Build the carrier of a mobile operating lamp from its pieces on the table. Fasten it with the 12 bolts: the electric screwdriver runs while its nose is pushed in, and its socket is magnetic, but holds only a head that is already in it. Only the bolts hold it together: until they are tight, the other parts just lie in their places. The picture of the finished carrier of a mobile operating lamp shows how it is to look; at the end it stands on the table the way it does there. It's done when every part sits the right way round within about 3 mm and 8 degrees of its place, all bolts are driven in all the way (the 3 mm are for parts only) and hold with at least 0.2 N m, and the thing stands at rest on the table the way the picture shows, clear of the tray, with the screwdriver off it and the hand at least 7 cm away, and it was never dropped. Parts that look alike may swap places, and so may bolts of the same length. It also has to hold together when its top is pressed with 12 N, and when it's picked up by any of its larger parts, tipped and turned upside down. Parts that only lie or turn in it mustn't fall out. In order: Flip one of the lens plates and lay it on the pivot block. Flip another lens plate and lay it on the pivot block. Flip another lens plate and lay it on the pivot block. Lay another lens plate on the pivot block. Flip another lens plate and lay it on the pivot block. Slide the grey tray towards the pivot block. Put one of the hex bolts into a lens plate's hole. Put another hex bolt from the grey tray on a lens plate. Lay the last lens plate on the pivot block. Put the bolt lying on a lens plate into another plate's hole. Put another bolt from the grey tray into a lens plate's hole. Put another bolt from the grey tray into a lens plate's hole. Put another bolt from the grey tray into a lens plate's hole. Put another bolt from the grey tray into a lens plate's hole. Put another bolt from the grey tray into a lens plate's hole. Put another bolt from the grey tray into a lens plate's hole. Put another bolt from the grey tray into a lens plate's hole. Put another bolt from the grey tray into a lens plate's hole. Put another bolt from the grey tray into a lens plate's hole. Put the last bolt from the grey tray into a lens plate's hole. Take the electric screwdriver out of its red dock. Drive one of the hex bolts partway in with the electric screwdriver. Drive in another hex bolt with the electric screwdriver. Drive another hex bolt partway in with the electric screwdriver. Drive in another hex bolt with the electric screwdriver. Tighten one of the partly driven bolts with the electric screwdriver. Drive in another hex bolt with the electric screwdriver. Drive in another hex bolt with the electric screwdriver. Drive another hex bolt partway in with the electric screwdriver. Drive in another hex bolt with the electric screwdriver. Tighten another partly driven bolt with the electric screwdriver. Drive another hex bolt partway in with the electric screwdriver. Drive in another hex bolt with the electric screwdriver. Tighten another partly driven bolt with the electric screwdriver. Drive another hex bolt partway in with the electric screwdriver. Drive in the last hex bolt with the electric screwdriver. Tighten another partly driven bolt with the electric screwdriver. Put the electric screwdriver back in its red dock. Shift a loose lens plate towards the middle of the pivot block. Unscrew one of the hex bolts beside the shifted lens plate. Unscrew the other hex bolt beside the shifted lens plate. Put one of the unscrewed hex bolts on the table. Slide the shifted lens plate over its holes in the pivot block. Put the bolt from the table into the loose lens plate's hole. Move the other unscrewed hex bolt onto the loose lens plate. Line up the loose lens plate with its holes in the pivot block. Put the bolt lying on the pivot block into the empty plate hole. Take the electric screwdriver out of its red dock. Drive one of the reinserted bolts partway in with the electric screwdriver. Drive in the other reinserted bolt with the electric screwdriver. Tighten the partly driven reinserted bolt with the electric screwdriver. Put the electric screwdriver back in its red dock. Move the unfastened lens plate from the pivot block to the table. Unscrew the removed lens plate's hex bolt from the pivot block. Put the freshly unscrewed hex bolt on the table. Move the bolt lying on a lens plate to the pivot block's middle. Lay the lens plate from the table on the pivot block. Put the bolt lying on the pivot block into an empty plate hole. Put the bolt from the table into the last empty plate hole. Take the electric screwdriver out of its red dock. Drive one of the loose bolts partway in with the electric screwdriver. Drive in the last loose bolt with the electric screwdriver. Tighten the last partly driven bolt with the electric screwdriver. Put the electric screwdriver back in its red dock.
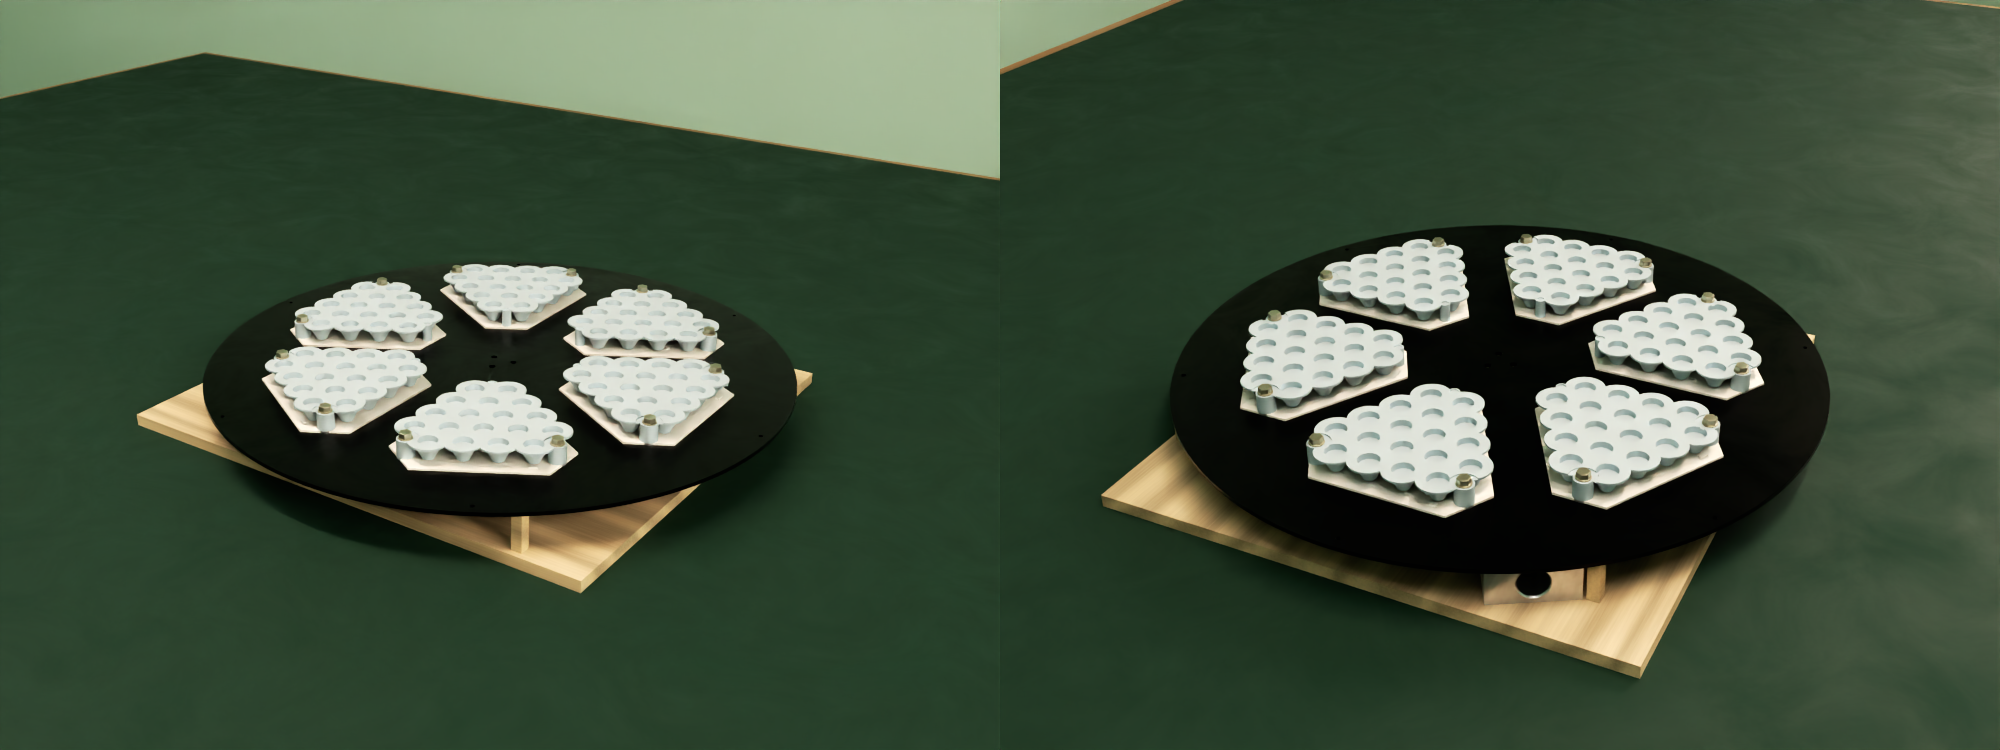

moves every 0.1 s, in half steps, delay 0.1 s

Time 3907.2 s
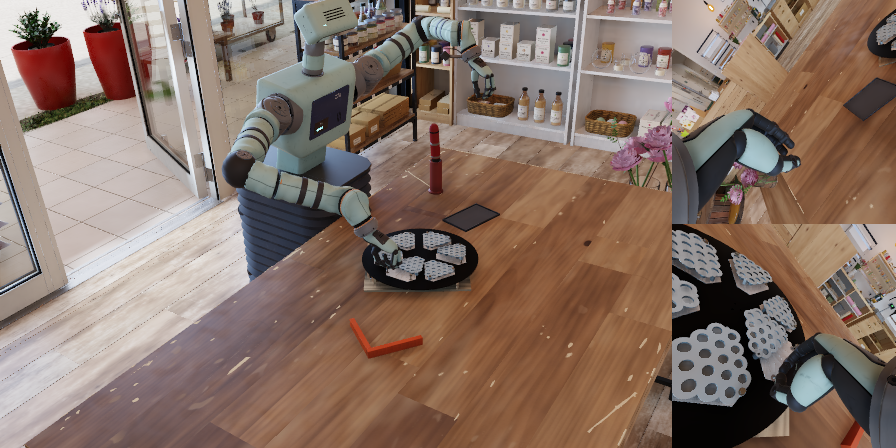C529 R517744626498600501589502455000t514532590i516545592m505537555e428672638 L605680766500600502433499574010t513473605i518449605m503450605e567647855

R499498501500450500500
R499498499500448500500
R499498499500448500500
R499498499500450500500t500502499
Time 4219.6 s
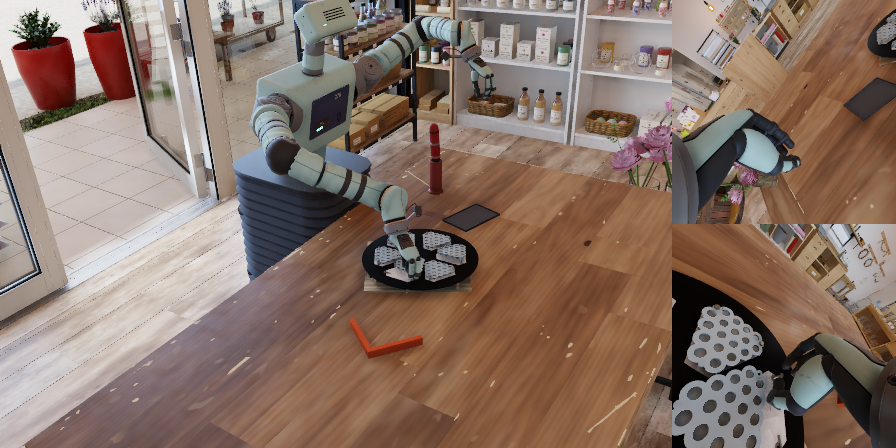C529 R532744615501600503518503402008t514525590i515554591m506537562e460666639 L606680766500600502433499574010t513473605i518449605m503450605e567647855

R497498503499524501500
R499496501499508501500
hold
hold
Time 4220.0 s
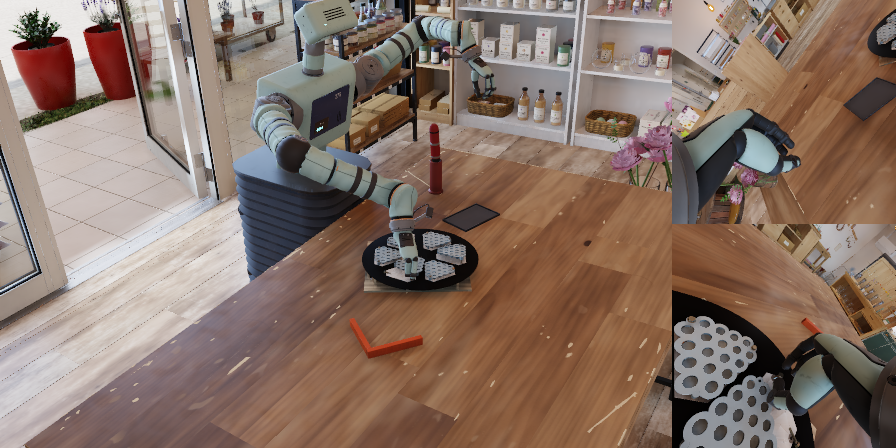C529 R532744616501600502502502400008t514525590i515554591m506537562e463666640 L606680766500600502433499574010t513473605i518449605m503450605e567647855

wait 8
Rt500502500i500497500
R497498500t500504500i500495500
hold
Rt500503500i500495500
Ri500495500
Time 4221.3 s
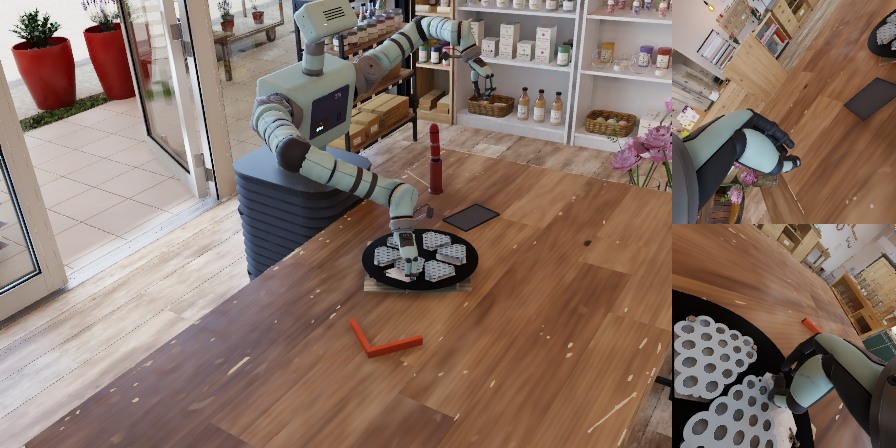C529 R532744615501600502502502400003t514528590i515550592m506537562e463666640 L606680766500600502433499574010t513473605i518449605m503450605e567647855

Rt500502500i500495500
Rt500503500i501495500
Rt500503500i500501500
Rt500504500i500501499
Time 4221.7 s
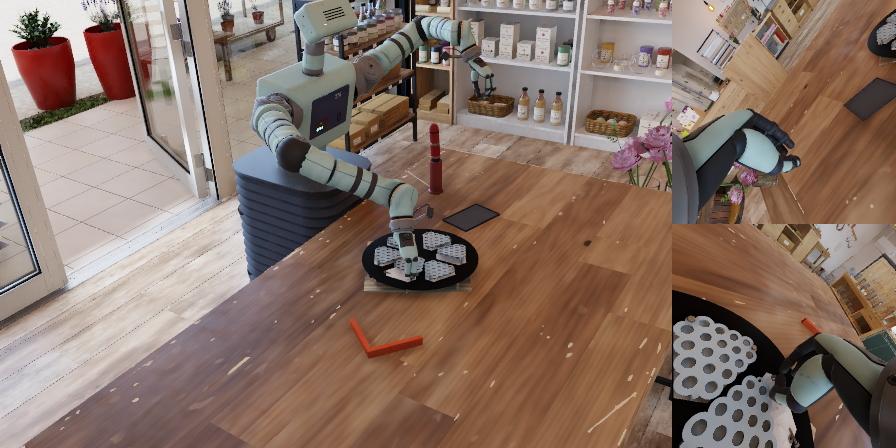C529 R532744615501600502502502400000t514531590i516546592m506537562e463666640 L606680766500600502433499574010t513473605i518449605m503450605e567647855

R499498501t500504500
Rt500504500
Rt500500499i500499499
Rt501502498i501496498m500500499
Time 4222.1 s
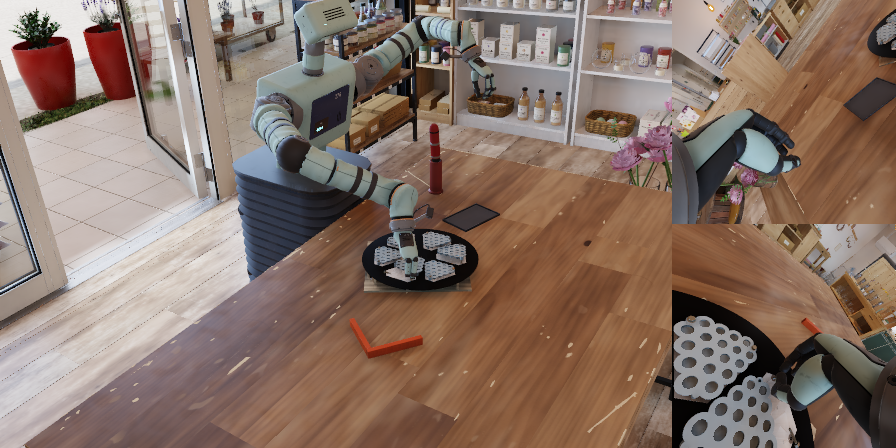C529 R532744615501600502502502400000t514534591i515548592m506537562e463666640 L606680766500600502433499574010t513473605i518449605m503450605e567647855

Ri501495498m500500497
Rt501503498
Rm500500497
Rm500500497
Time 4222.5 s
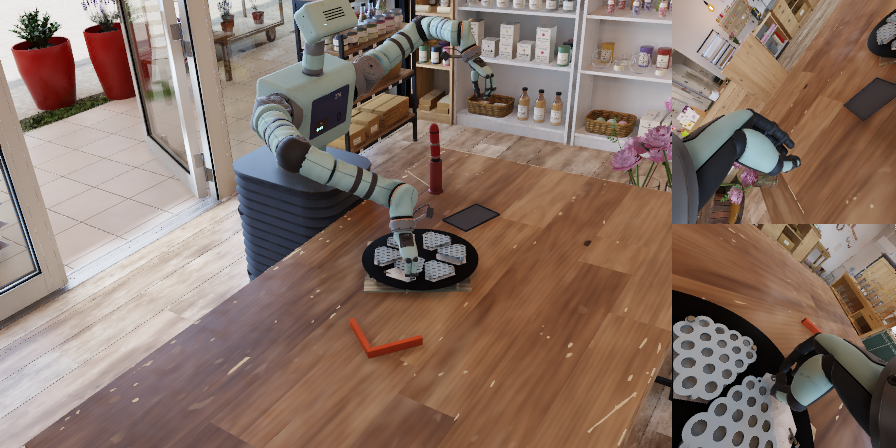C529 R532744615501600502502502400000t515532591i516546591m506537560e463666640 L606680766500600502433499574010t513473605i518449605m503450605e567647855

R499498501
Rm500500497
hold
R499498501500498500500m500500498
R497498500500490500500m500500498
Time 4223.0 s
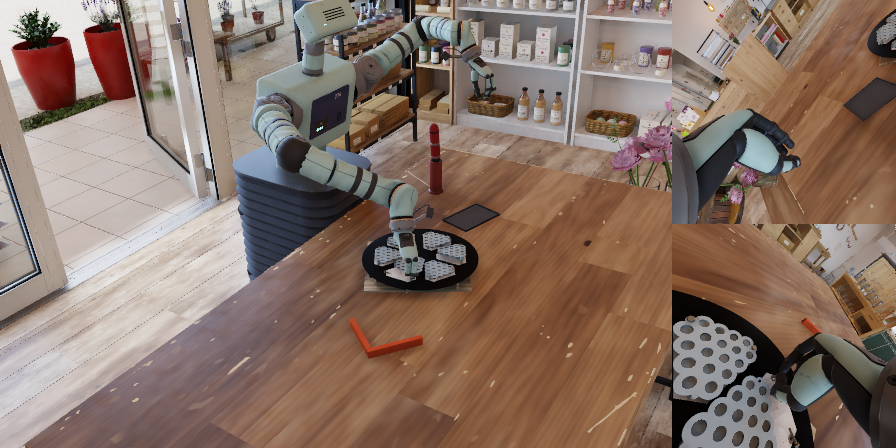C529 R532744615501600502502502400000t515532590i516546591m506537556e463666640 L606680766500600502433499574010t513473605i518449605m503450605e567647855

R497498500500478500500
R497498500500464500500
R497496500501454499500
R500496500501450499500
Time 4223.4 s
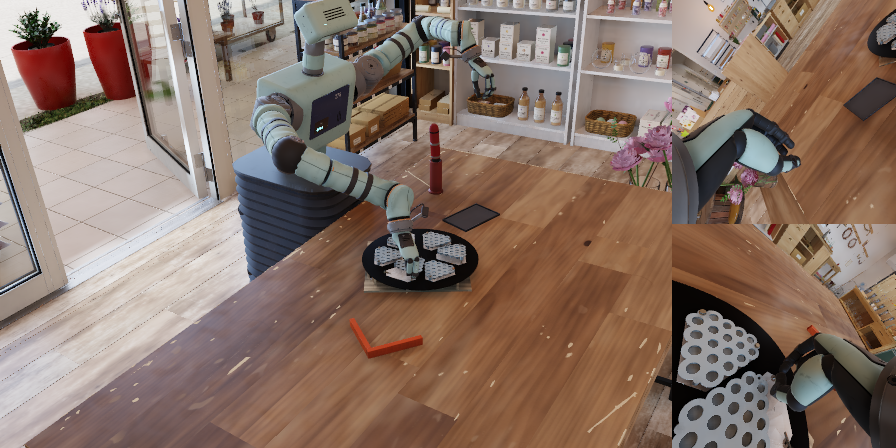C529 R532744616500600502523502403000t515532591i516546591m506537554e457666638 L606680766500600502433499574010t513473605i518449605m503450605e567647855

R500498500500450500500i500497499
R499498501500450500500
R500496500501450499500e479494498
R499496499501450499500
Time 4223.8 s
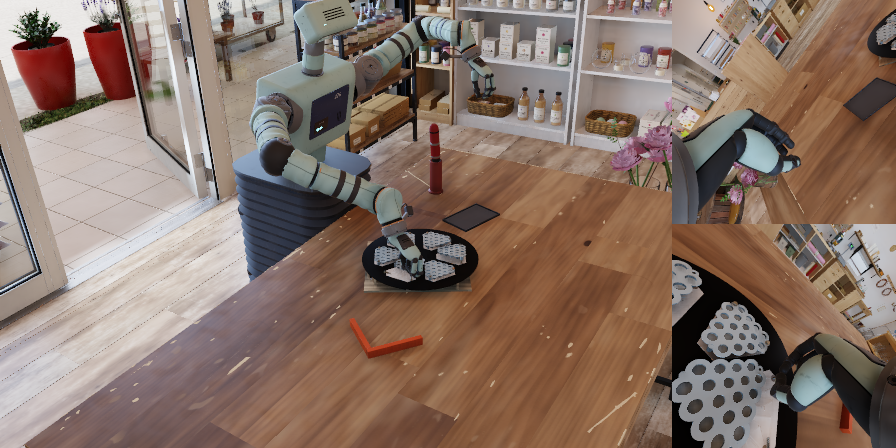C529 R532744616499600502558502419000t515532591i516546592m506537554e451666637 L605680766500600502433499574010t513473605i518449605m503450605e567647855

R497498500500448500500
R497500500500448500500
R497498500500450500500t500505498
R499498501500450500500
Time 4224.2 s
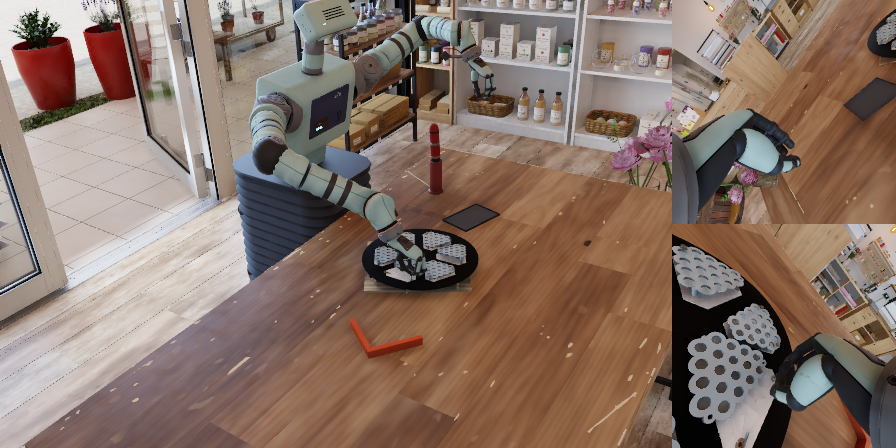C529 R531744616498600501585503448000t515532590i516546592m506537554e448665637 L606680766500600502433499574010t513473605i518449605m503450605e567647855

R499498501501450499500
R497498500501450499500i501496498
R497500500500450500500
R499500501500448500500
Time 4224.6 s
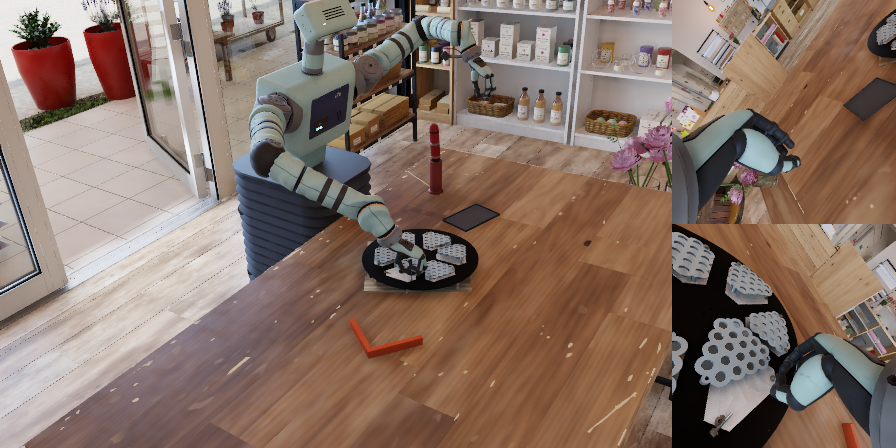C529 R530744615498600500599502483000t515533591i516546592m506537554e446669637 L606680766500600502433499574010t513473605i518449605m503450605e567647855

R497498503500448500500
R497498503500448500500
R500498503501448499500
R500498503501448501500
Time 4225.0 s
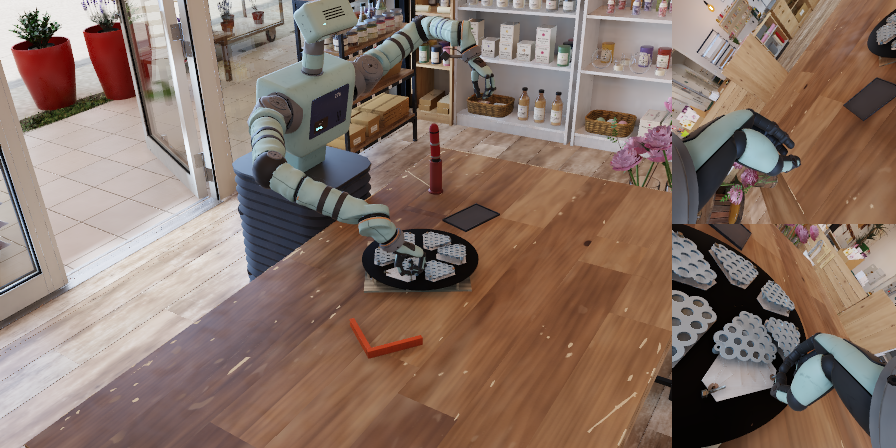C529 R530744615498600499597502523000t514533591i516546592m506537554e449678638 L606680766500600502433499574010t513473605i518449605m503450605e567647855

R499498504500452500500
R499498504500460500500
R499500504499472501500
R499500504499486501500
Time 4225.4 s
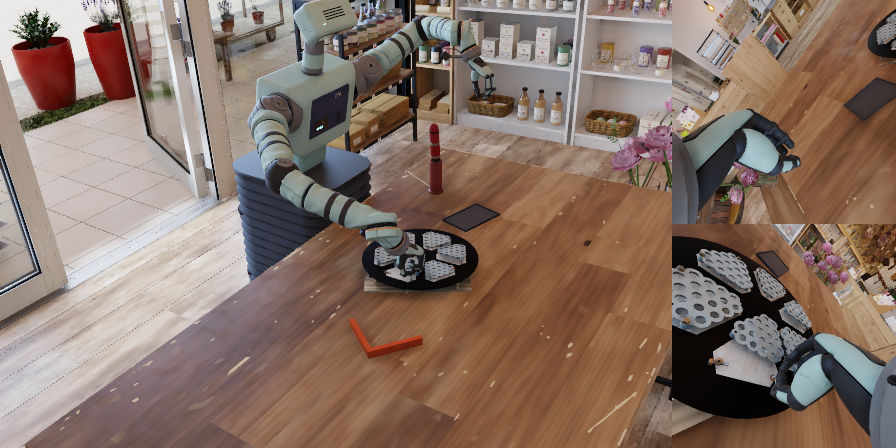C529 R530744615498600499584502554000t514533591i516546592m506537554e456681639 L606680766500600502433499574010t513473605i518449605m503450605e567647855

hold
R499498501
R499498501500500500500
Ri500497498
